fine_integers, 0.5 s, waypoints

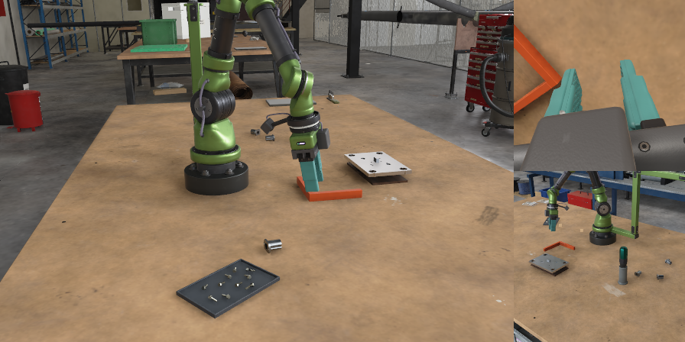R 198 -247 841, 18 3 -98, -44 -89 -11, 40. Camera -70 -1216 1199, 14 94 -32, 99 -15 -2
19818,-24699,84075,-29715,7120,-2655,4045

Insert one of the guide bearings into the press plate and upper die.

6091,-38674,81318,-30728,-2053,-4466,4046
